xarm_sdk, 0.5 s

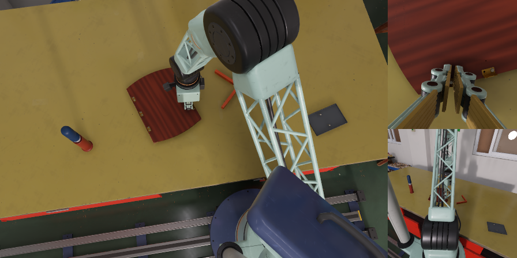R 578 277 41, 0 1 -100, 100 -6 0, 6. Base. Camera 97 311 1235, 30 -3 -95, -13 -99 -1
arm.set_servo_cartesian([578.0, 276.9, 40.8, -179.9, -0.5, 86.4])
arm.set_gripper_position(29)
base.move(0.0, 0.0, 0.0)

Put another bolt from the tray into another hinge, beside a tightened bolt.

arm.set_servo_cartesian([578.0, 276.9, 36.6, -179.9, -0.4, 86.4])
arm.set_gripper_position(0)
